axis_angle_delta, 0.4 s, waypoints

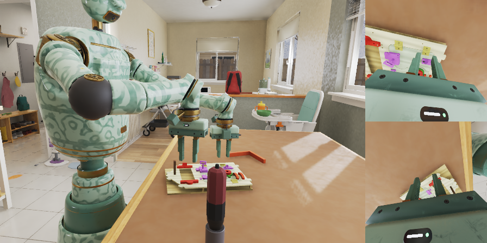R 449 -217 152, 0 -1 -100, -98 18 0, 32. L 562 55 73, 0 1 -100, 97 25 0, 28. Base. Camera 537 -912 410, -15 97 -20, 99 15 0

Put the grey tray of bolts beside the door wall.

right position: 0.0 0.0 0.0
base: 0.0 1.8 0.0
